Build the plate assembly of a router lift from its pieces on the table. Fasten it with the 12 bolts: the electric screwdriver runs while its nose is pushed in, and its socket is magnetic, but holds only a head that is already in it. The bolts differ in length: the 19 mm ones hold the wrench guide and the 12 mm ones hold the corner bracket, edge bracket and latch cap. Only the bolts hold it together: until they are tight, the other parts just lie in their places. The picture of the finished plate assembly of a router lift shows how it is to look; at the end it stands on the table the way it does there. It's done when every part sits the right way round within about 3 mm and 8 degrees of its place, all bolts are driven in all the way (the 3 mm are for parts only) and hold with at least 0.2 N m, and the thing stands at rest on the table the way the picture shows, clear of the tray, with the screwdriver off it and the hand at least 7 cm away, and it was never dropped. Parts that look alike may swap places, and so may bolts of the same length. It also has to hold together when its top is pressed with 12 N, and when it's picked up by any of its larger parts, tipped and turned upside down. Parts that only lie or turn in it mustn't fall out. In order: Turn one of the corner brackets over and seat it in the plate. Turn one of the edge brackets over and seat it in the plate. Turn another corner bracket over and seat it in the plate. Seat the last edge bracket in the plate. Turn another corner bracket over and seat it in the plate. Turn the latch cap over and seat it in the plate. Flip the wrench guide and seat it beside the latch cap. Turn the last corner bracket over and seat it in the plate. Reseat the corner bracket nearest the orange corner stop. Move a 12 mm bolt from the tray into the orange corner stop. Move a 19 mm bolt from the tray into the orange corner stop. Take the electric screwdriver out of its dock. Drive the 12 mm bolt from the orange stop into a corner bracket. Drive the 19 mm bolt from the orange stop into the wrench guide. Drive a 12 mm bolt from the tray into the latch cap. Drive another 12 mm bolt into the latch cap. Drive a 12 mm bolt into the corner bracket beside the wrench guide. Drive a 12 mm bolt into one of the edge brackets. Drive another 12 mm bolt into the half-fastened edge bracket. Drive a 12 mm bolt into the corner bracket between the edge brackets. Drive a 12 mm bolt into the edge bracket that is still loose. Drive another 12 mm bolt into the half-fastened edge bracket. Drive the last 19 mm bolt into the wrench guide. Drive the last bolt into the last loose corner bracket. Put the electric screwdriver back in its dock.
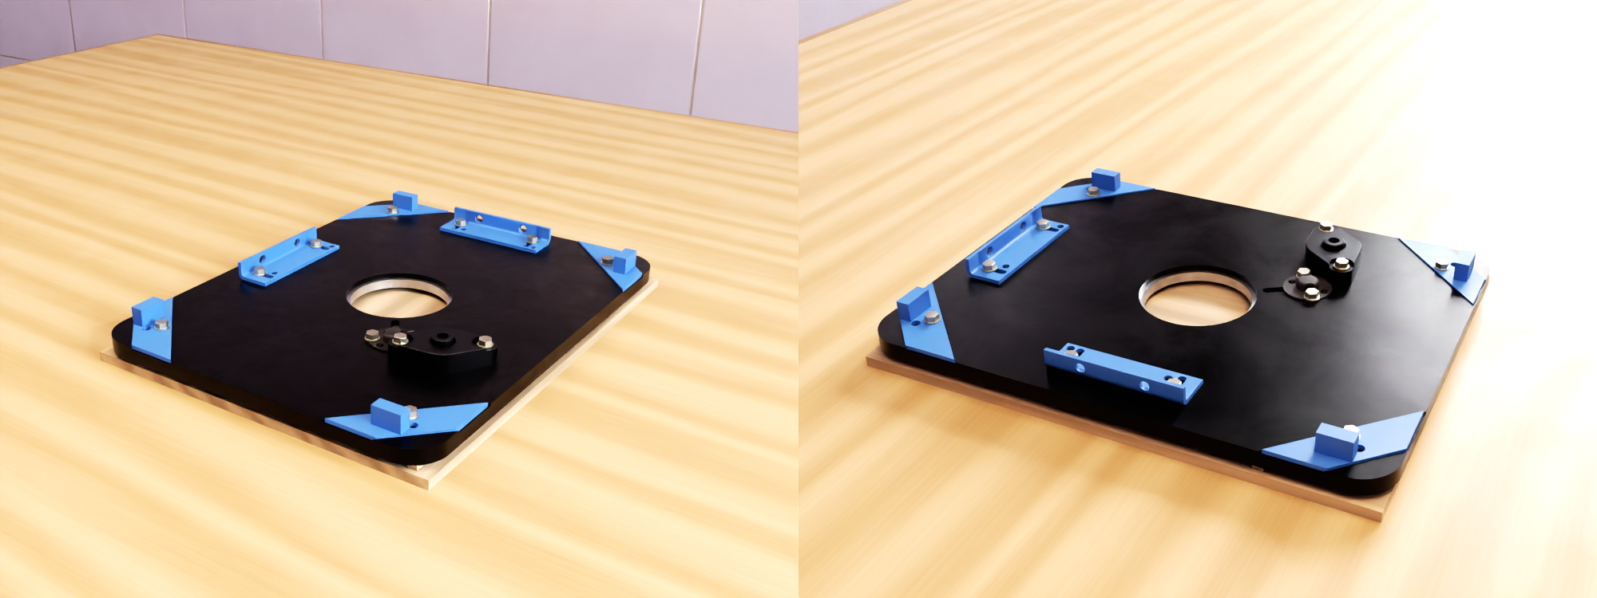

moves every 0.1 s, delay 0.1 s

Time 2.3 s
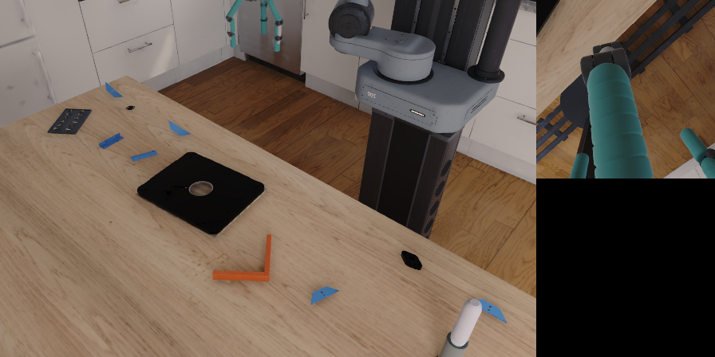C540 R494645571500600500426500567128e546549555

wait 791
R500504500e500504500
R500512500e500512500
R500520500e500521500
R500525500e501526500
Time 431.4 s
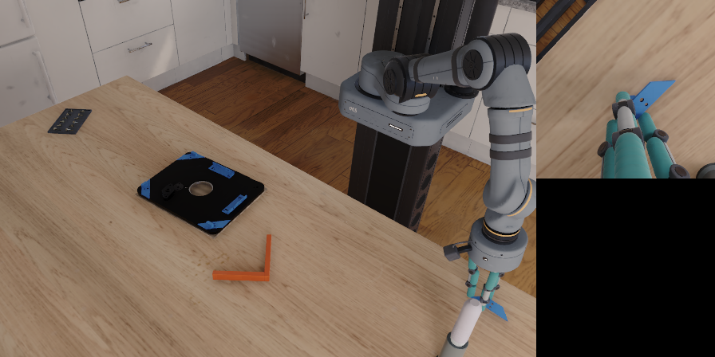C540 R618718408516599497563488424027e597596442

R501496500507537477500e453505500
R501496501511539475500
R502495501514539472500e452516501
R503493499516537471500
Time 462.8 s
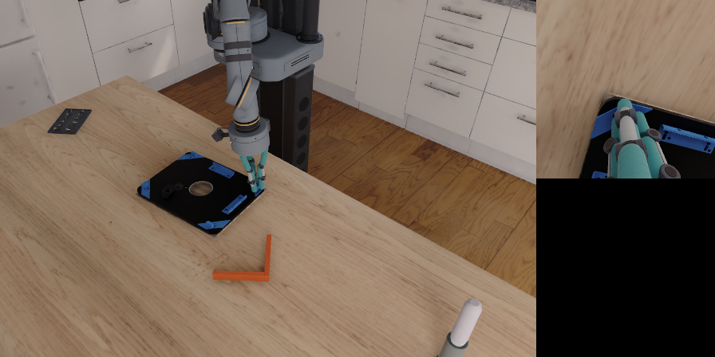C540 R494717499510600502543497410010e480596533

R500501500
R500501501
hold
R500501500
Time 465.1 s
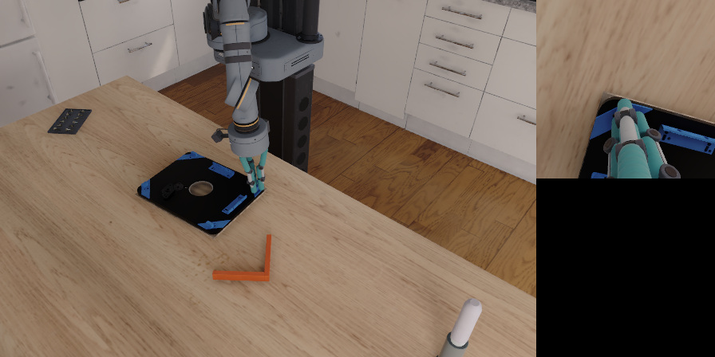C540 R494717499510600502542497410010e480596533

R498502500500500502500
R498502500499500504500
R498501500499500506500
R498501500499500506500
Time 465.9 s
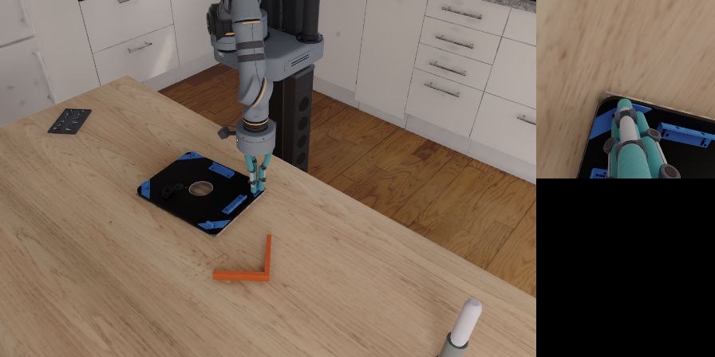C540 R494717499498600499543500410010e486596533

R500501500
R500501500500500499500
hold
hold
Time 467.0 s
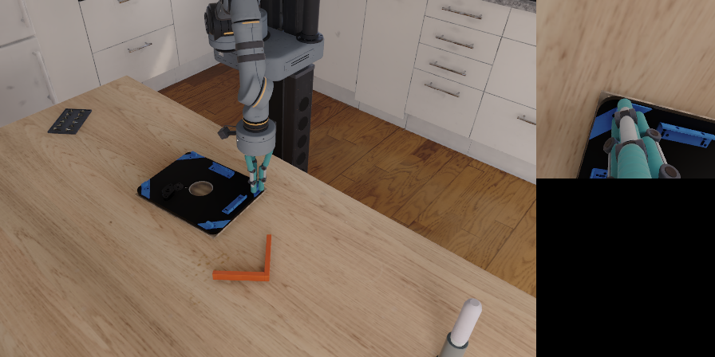C540 R494717499499600500543500410012e485596533

hold
hold
hold
hold
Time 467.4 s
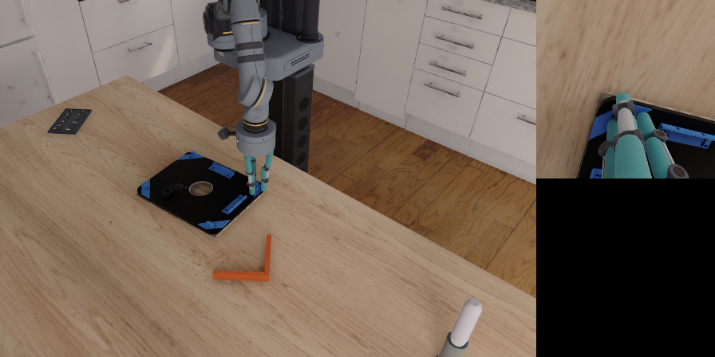C540 R494718499499600500543501410024e485596533

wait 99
R500500500
R500498500
R500495500
R500491500
R498489498500501500500
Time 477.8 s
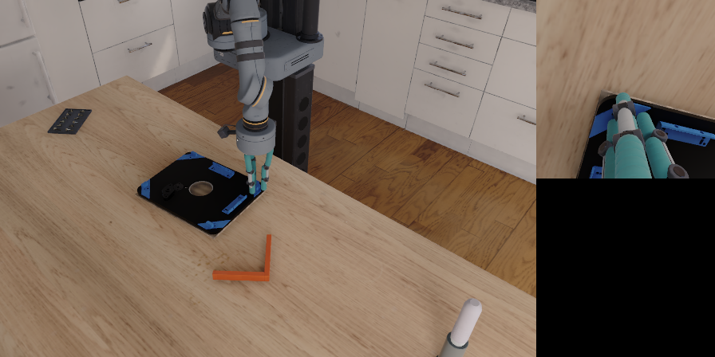C540 R494716499499600500543501410024e485596534

R494488492500504500500
R488489485500507500508
R482491475500510500500
R476494467500513499500
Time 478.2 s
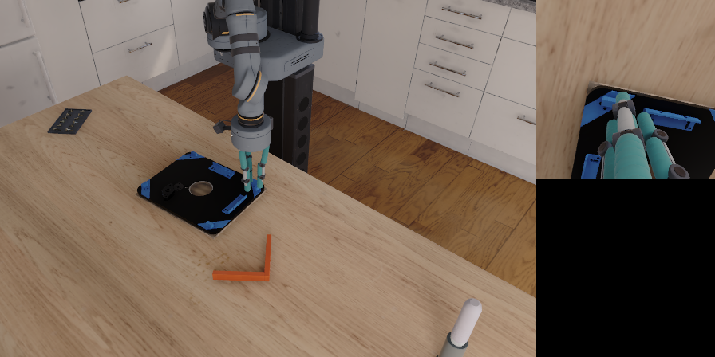C540 R489711493499600500534500406033e481595533

R472496461500515500500
R470497459500516500500
R471497459499517500500
R471497461499517500500
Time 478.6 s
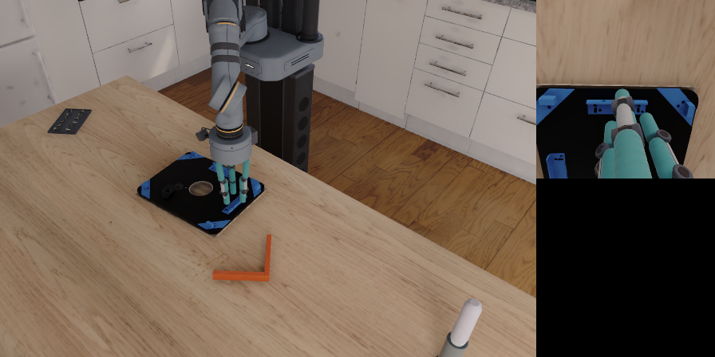C540 R476709476500600501510501401032e474604526

R475498465499514500500
R480499471499511501500
R486500479499508501500
R491500486499505500500
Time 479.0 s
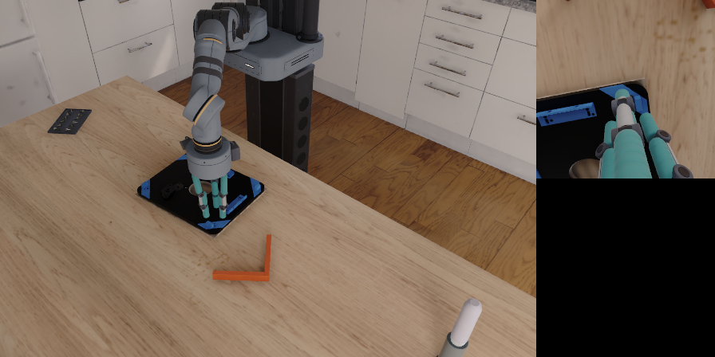C540 R467708464500600501493501400032e471617520

hold
hold
R501499499499500501500
hold
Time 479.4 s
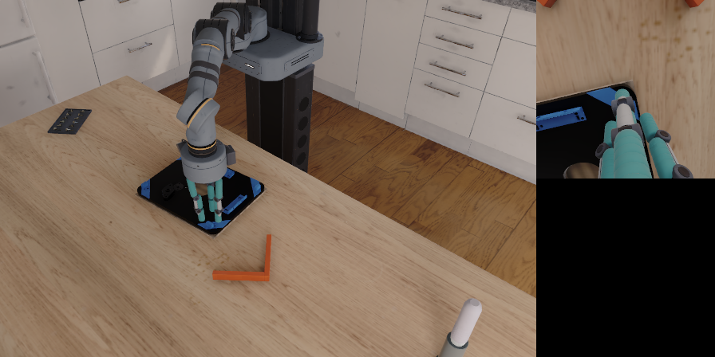C540 R466708462500600501491501400032e470619519

R500500500
hold
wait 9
R500501500500500500492
R500503500
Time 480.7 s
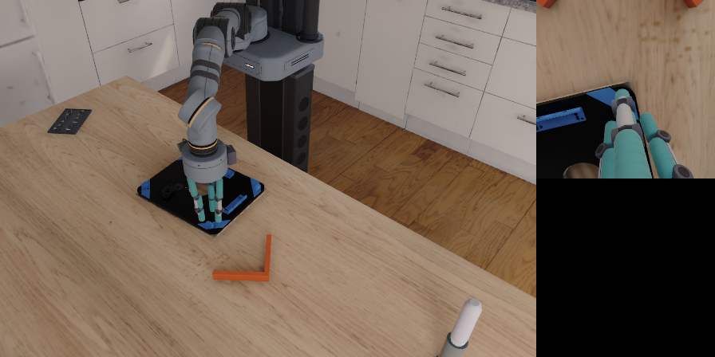C540 R466708462500600500491500400032e470619519

R501507499
R501512499
R501515498
R501514499
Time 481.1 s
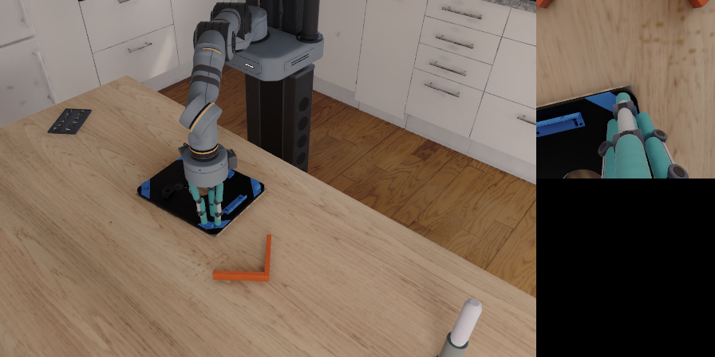C540 R467713462499600500491500400024e470622519

R501512499
R500508500
R499505500
hold
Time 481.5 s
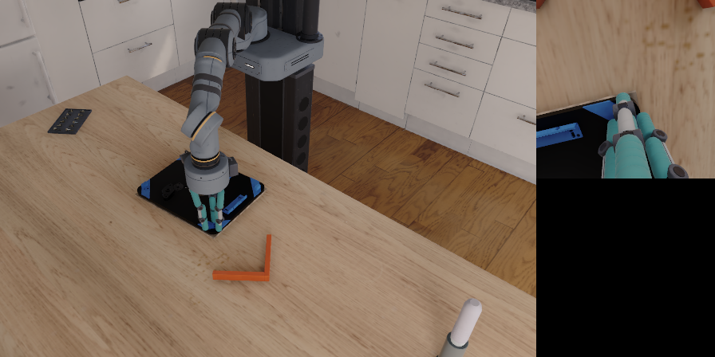C540 R467717462500600500491500400024e471625518

R500501500
hold
R500500500500500500484
hold
hold
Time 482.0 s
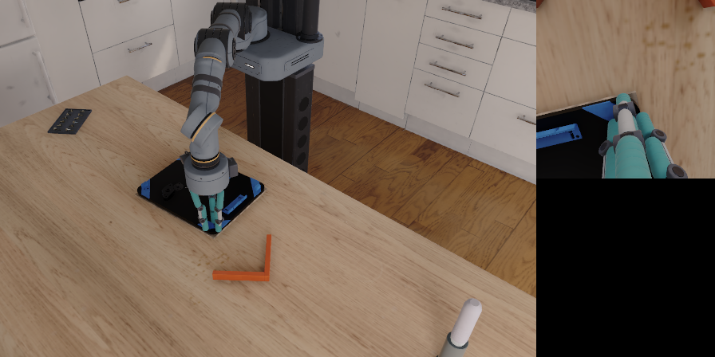C540 R467717462500600500491500400014e470625518

hold
hold
hold
R500500500500500500497
hold
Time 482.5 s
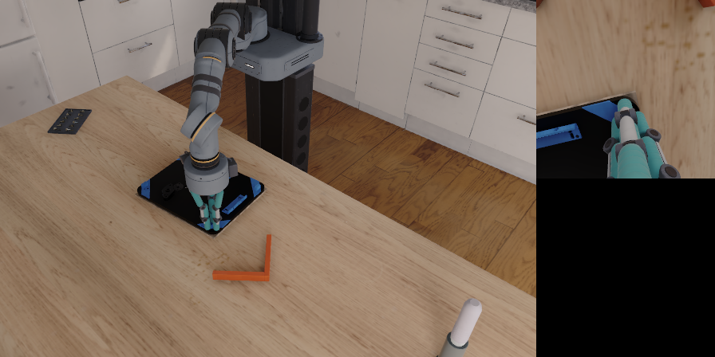C540 R467717462500600500491500400010e470625518

hold
hold
R499500499
hold
R499501499
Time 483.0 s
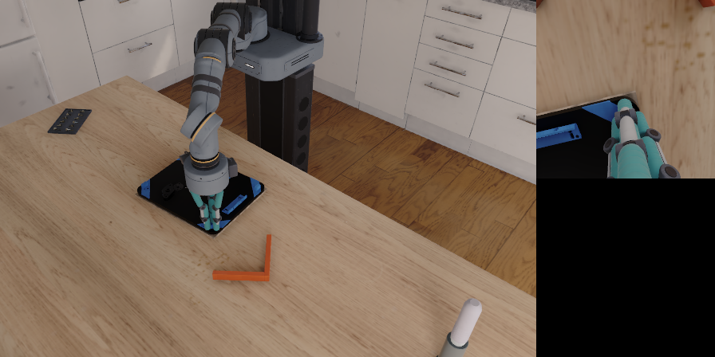C540 R466717462500600500491500400010e470625518

hold
hold
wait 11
R499500500
hold
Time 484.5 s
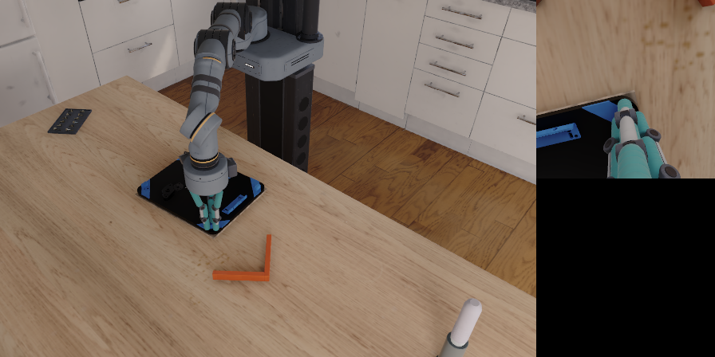C540 R466717462500600500491500400010e470625518

R499500500
hold
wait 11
R500500499500500500514
hold
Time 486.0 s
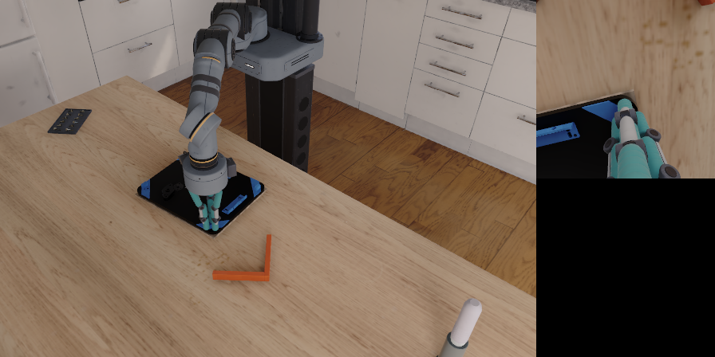C540 R466717462500600500491500400010e470625518

R500500500
hold
hold
hold
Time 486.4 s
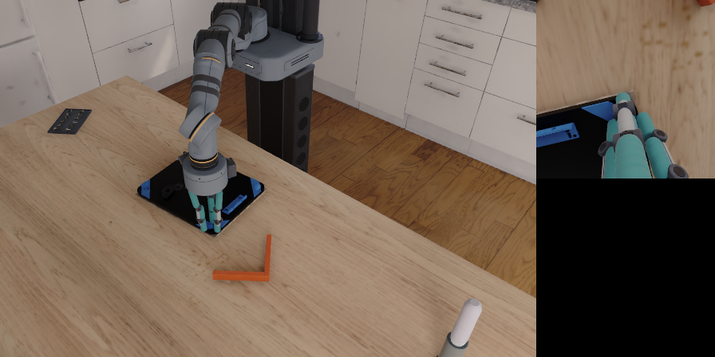C540 R466717462500600500491500400024e470626518

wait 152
R500499500
R500496500
R500493501
R499490502
R495488505500502500500
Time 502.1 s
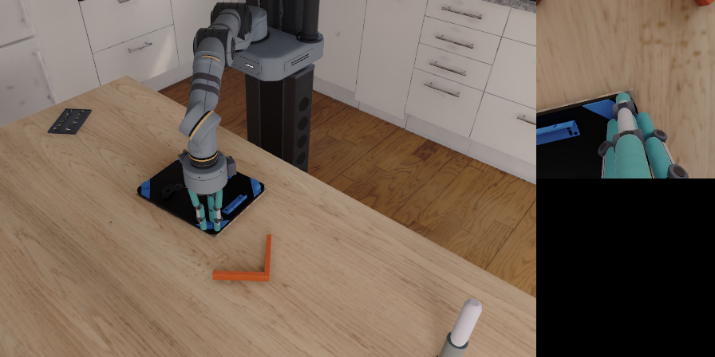C540 R466716462500600500491500400024e470624518

R489487510500506500500
R482489517500511500508
R475493525500516500500
R469496532500519500500
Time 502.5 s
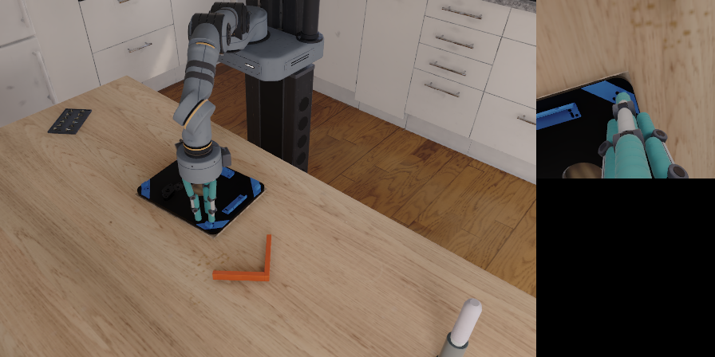C540 R460710467499600500479500402027e465612523

R464497537500521500500
R463498538501522499500
R464500536501523499500
R463500536501523500500
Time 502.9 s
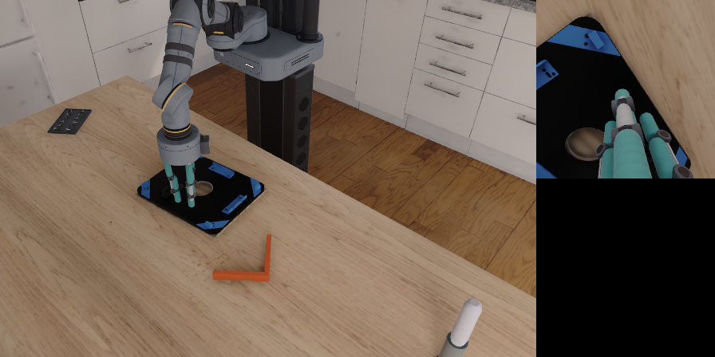C540 R445709483500600499450499414032e454600531

R462500537501523500500
R462499537501522500500
R462499536501522500500
R462499535501523500500
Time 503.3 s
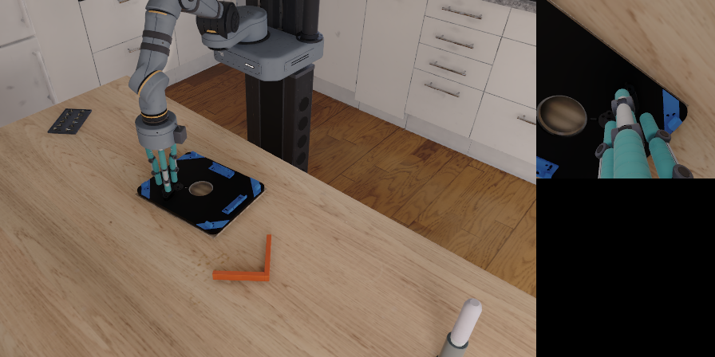C540 R429709498500600499424499435032e442594540

R463500535501523500500
R463499536500522500500
R463499537500522500500
R462499538501523500500
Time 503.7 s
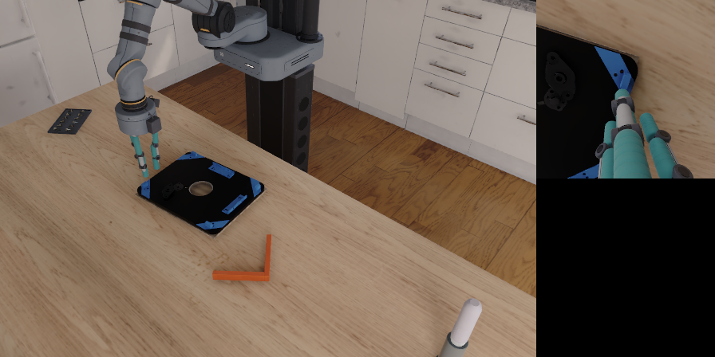C540 R415709512500600499408500461032e434591547

R462499537501523500500
R463499536501522500500
R463500537500522500500e479499521
R463500537500522500500
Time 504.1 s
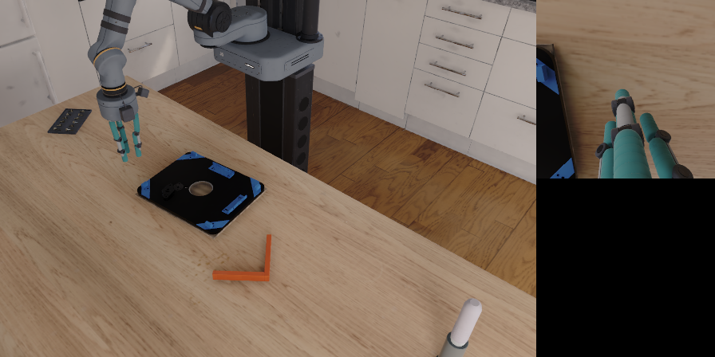C540 R397708530500600500400500498032e421589559

R464500537501522500500
R463500537501522501500
R462501537501523501500
R462501536500523500500
